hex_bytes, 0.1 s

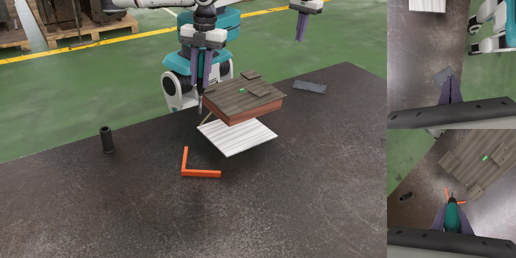R 18 507 934, -7 99 -10, 93 2 -37, 27. L 459 558 1423, 0 100 0, -67 0 74, 2. Base. Camera 802, 0 59 81, 100 0 0

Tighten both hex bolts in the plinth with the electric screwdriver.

74878C8CD81A7F68D9FFF800800800800800800FFC800800800
